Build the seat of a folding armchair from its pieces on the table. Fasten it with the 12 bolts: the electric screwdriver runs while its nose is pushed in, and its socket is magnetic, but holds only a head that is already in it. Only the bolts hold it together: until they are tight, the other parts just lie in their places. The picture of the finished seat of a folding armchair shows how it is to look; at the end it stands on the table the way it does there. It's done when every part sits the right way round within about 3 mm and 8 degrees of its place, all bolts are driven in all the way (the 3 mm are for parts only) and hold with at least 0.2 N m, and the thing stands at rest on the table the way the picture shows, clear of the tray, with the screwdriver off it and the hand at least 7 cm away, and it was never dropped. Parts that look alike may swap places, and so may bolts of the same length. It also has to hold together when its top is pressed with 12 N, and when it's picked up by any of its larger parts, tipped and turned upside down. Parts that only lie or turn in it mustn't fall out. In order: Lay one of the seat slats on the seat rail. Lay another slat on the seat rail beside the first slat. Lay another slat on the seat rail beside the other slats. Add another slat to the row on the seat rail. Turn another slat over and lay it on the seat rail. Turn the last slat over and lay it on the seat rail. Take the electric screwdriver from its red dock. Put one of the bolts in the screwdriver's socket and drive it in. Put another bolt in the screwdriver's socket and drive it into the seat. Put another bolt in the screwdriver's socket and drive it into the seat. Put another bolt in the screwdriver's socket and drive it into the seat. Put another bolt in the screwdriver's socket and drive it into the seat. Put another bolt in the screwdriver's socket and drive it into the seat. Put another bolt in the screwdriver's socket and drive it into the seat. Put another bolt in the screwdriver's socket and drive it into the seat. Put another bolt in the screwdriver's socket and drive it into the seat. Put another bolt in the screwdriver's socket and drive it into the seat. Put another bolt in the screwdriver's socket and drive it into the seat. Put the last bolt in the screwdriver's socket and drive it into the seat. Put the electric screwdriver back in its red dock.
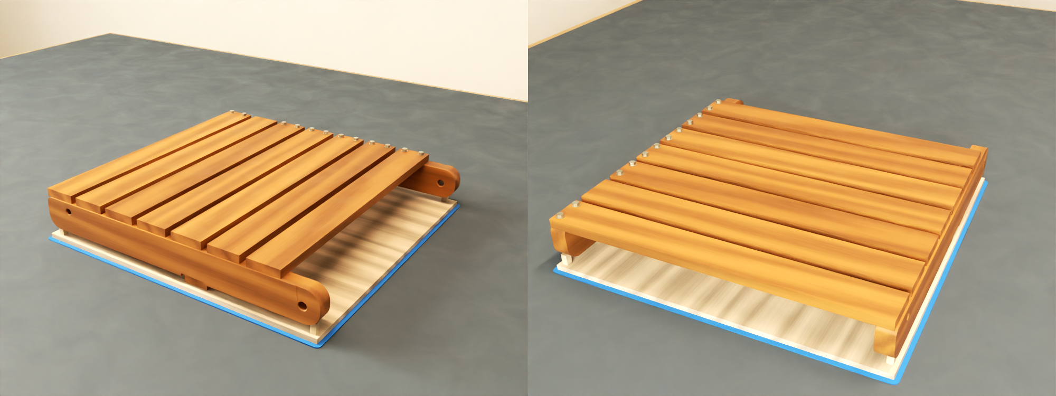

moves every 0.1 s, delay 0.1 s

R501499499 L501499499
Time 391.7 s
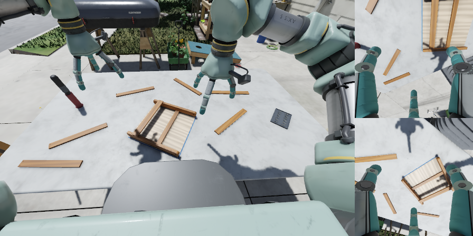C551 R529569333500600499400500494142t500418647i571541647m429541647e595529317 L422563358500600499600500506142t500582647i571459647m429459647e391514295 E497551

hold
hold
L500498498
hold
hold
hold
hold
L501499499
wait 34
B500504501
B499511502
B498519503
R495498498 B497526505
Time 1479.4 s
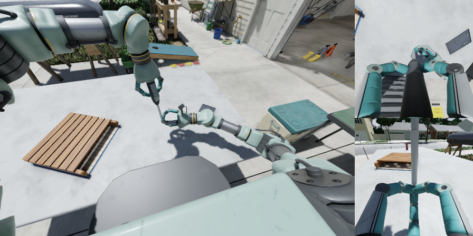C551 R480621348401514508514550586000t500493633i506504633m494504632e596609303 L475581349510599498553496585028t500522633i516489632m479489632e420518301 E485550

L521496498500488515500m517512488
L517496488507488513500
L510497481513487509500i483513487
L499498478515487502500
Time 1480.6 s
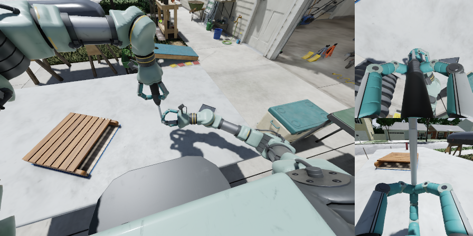C551 R480621348401514508514550585000t500493633i506504633m494504632e596609303 L478581347504600502504497600028t500522633i516489632m479489632e421515301 E485550

L503494497
L499494498
Ri495497496 L498494498
hold
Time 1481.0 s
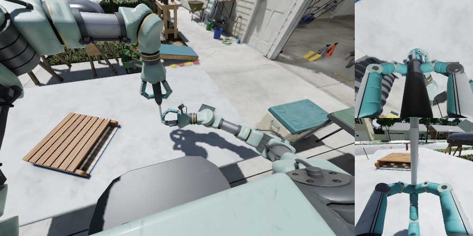C551 R479621348401513508514550586000t500493633i507504633m494504632e595609303 L479580347500600501497499600028t500522633i516489632m479489632e425514301 E485550

hold
L500496498
hold
hold
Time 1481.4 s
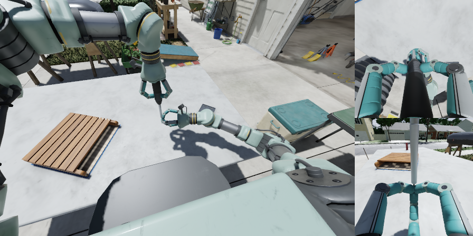C551 R479621348401513508514550586000t500493633i507504633m494504632e595609303 L479579347500600501497499600028t500522633i516489632m479489632e425514301 E485550

hold
hold
hold
hold
Ri495498496
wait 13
Lt500483487
hold
hold
Rt500504498i495498497m504497497
Rt500502499i498499499m502499499
Rt500499500i501500500m499500500
Rt500498500i502501500m499501500
R499499499t500494500i504502500m496502500
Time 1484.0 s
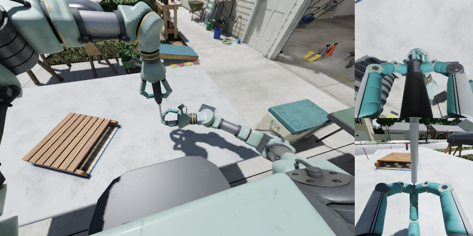C551 R479621348401514508514550586000t500493633i507504633m493504633e595609303 L479579347500600501497498600028t500522633i516489632m479489632e425514301 E485550

Rm496502500 Lm517511489
hold
hold
hold
hold
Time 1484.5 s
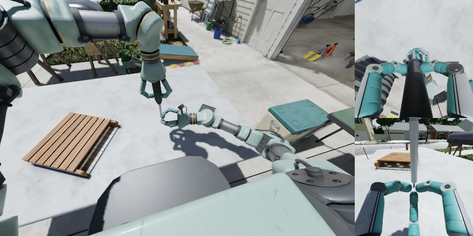C551 R479621348401514508514550585010t500487633i511506633m489506633e595609303 L479579347500600502497498600028t500522633i516489632m479489632e425513301 E485550

hold
L499496499
L499495499
L500493498
L500491498
R504497498 L500487498
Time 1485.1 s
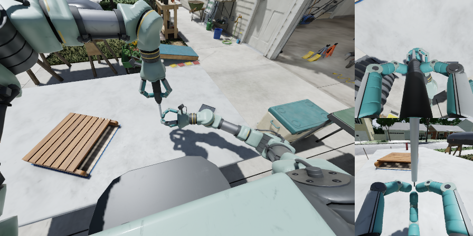C551 R479621348401513508514550586010t500487633i511506633m489506633e595609303 L479578347500600501497499600028t500522633i516489632m479489632e425513301 E485550

R511496498 L498484498
R520497502498500494500 L487487497502504500500
R526500507495501486500 L472494497504509500500
R530501513493501480500 L456501496506514500500
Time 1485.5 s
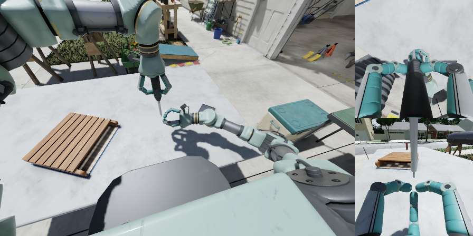C551 R483621348402516508515550585010t500487633i511506633m489506633e598607302 L478574347500600502499498600028t500522633i516489632m479489632e424510299 E485550

R531503515492502477500 L447505495507517500500
R533503516492503475500 L443507493508518501500
R534502515492503475500 L443507492509518501500t500484488
R535502515492504475500 L445506492508518502500
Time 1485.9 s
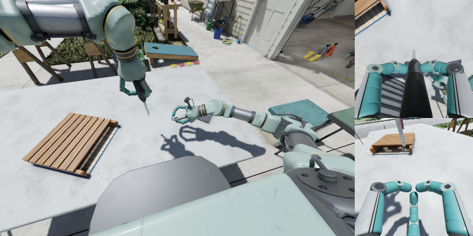C551 R495623354410543508532552580010t500487633i511506633m489506633e606588310 L460576346501599511519489597028t500522633i516489632m479489632e407511292 E485550

R535503515492504475500 L446505492508518502500
R534504516493504474500 L446506493508518503500e459508469
R534504517493505474500 L445508493509518503500
R532504517494505474500 L444508493509518504500
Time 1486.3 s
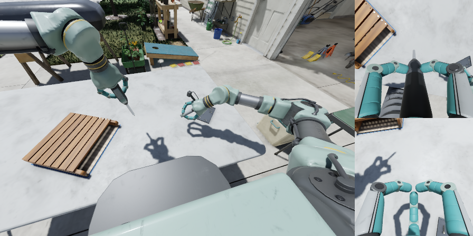C551 R510626361429571506552545572010t500487633i511506633m489506633e608575316 L439579344502598522542479588028t500522633i516489632m479489632e388514281 E485550

R530504518494506475500 L443508492509517504500
R530504517495506475500 L442507491508517505500
R531505515495506474500 L443506491508517505500
R532505515496506474500t500500499 L444505493509517506500
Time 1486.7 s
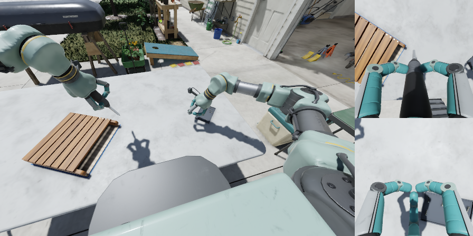C551 R523628368457590504570531565010t500487633i511506633m489506633e604566322 L417583341504595533563473573028t500522633i516489632m479489632e374519266 E485550

R532505516496506474500 L445506495509517506500
R528508514497506477500 L445506495509516507500
R524511511498505480500 L447506493509516507500e483517466
R516515506499503487500 L452508492508515507500
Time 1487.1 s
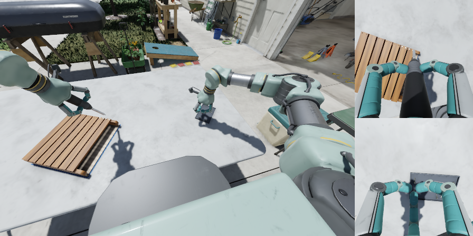C551 R536631374488599501581509557010t500487632i511506633m489506633e596560328 L396586340505590542579471554028t500522633i516489632m479489632e364527251 E485550

R510517504 L460509494508513507500
R504516501500501498500 L473511497505509505500
R502512500 L486512499
R501506499 L496511500
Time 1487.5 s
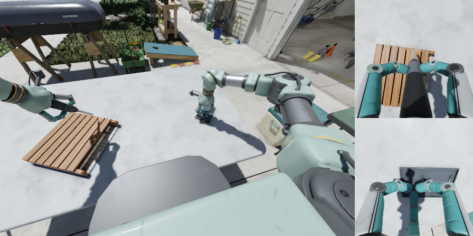C550 R541637376500600500584500555010t500487632i511506633m489506633e592561330 L380590338506586550589473536028t500522633i516489632m479489632e360533241 E485550

L500508499
L502502498
L502499498
hold
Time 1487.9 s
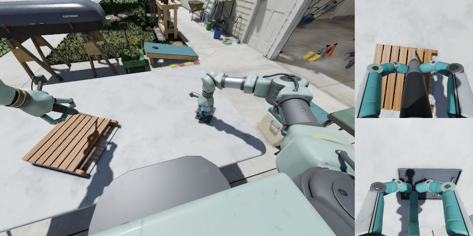C551 R541639376500600500584499554010t500487632i511506633m489506633e592561330 L378594338506586550590474535028t500522633i516489632m479489632e359535241 E485550

hold
hold
hold
hold
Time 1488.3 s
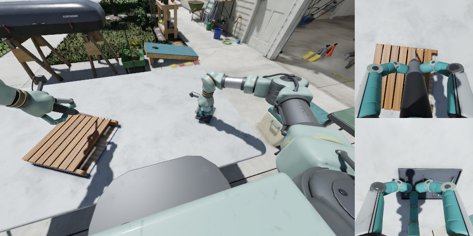C551 R541639376500600501584499554010t500487632i511506633m489506633e592561330 L378594338506586550590474535028t500522633i516489632m479489632e359535241 E485550

hold
hold
hold
hold
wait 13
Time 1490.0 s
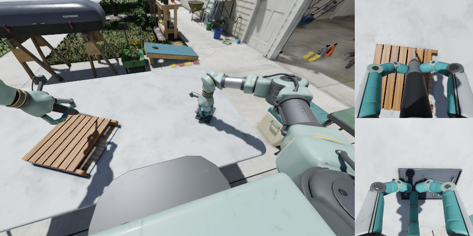C551 R541639376500600501584499554010t500487632i511506633m489506633e592561330 L378594338506586550590474535028t500522633i516489632m479489632e359535241 E485550

hold
hold
hold
hold
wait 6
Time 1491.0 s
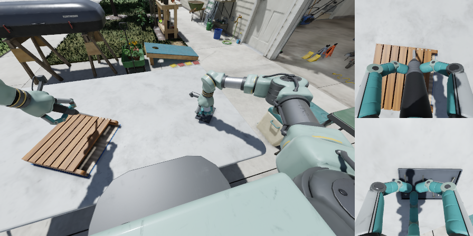C551 R541639376500600500584499554010t500487632i511506633m489506633e592561330 L378594338506586550590474535028t500522633i516489632m479489632e359535241 E485550

hold
hold
hold
hold
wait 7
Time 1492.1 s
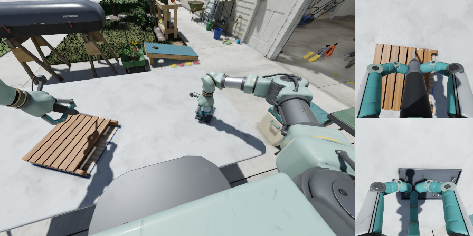C551 R541639376500600500584499554010t500487632i511506633m489506633e592561330 L378594338506586550590474535028t500522633i516489632m479489632e359535241 E485550

hold
hold
hold
hold
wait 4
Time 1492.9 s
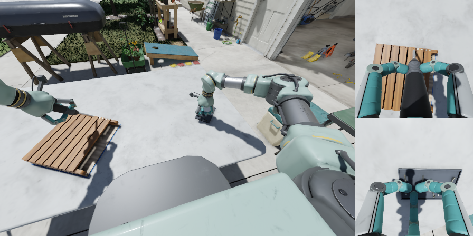C551 R541639376500600501584499554010t500487632i511506633m489506633e592561330 L378594338506586550590474535028t500522633i516489632m479489632e359535241 E485550

hold
hold
hold
hold
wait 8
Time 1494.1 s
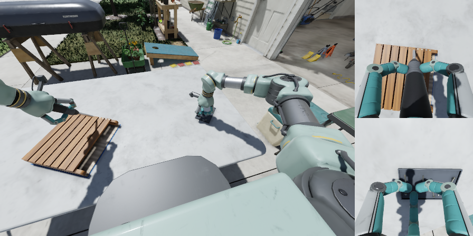C551 R541639376500600501584499554010t500487632i511506633m489506633e592561330 L378594338506586550590474535028t500522633i516489632m479489632e359535241 E485550

hold
hold
hold
hold
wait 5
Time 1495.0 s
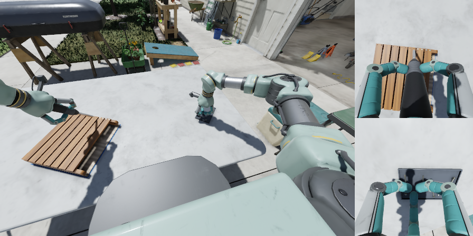C551 R541639376500600501584499554010t500487632i511506633m489506633e592561330 L378594338506586550590474535028t500522633i516489632m479489632e359535241 E485550

hold
hold
hold
hold
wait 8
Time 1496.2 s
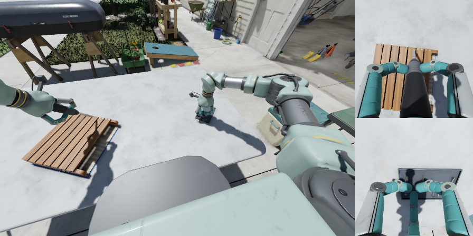C551 R541639376500600501584499554010t500487632i511506633m489506633e592561330 L378594338506586550590474535028t500522633i516489632m479489632e359535241 E485550

hold
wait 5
L501498499
L501499500
L501500502
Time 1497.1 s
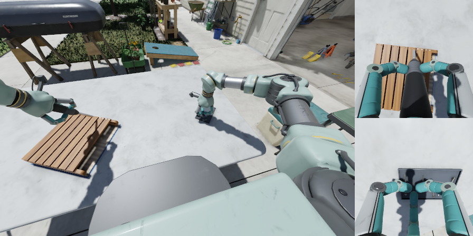C551 R541639376500600501584499554010t500487632i511506633m489506633e592561330 L378594338506586550590474535028t500522633i516489632m479489632e359535241 E485550

L502500503501500500500
L502501503
L502501502
L501502502
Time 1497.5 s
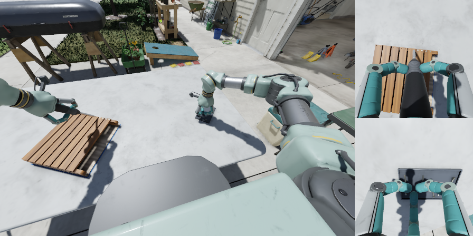C551 R541639376500600500584499554010t500487632i511506633m489506633e592561330 L379596340506586551590473535028t500522633i516489632m479489632e360535242 E485550

L502502502
L502501501
L502500501
L501498500
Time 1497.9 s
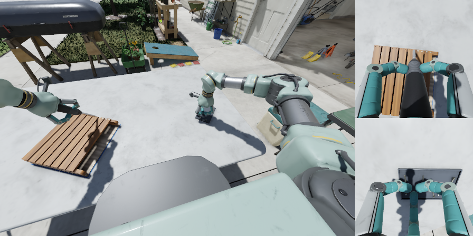C551 R541639376500600500584499554010t500487632i511506633m489506633e592561330 L379597341506586551590473535028t500522633i516489632m479489632e360536243 E485550

hold
hold
hold
hold
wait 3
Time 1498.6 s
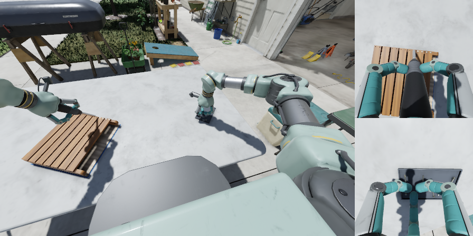C551 R541639376500600501584499554010t500487632i511506633m489506633e592561330 L379597341506586551590473535028t500522633i516489632m479489632e360536244 E485550

hold
hold
hold
hold
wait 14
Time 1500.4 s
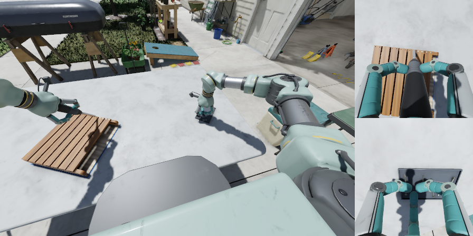C551 R541639376500600501584499554010t500487632i511506633m489506633e592561330 L379597341506586551590473535028t500522633i516489632m479489632e360536244 E485550

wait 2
L501499498
hold
L501500498
hold
L501499498
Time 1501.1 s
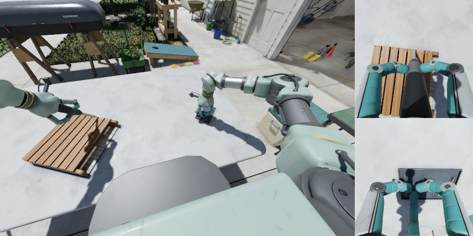C551 R541639376500600500584499554010t500487632i511506633m489506633e592561330 L379598341506586551590473535028t500522633i516489632m479489632e360536244 E485550

L501499498
L501499497
hold
L501498498499500501500
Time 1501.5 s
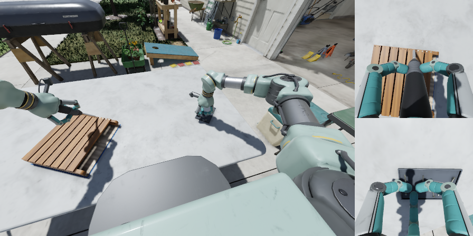C551 R541639376500600501584499554010t500487632i511506633m489506633e592561330 L379598341506586551590473535028t500522633i516489632m479489632e360536243 E485550

L501497501498500501500
L501495506494500501500
L501493511490500501500
L502491516487500502500
